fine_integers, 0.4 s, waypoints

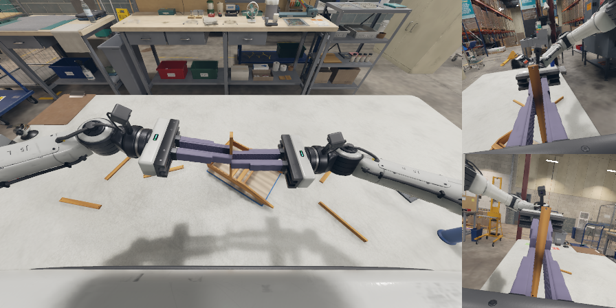R 365 -11 287, 0 100 0, 100 0 0, 16. L 365 11 308, 0 -98 -21, -100 0 0, 16. Base. Head 0 52. Camera 145 0 591, 62 0 -79, 0 -100 0
36508,-1123,28694,-12147,-12105,-12088,1556,36518,1115,30818,13609,-13686,10987,1559,0,0,0,15,9074

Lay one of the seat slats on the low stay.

36508,-923,28694,-12089,-12119,-12054,1229,36491,1098,30873,13608,-13667,11028,3059,3,0,0,31,9093
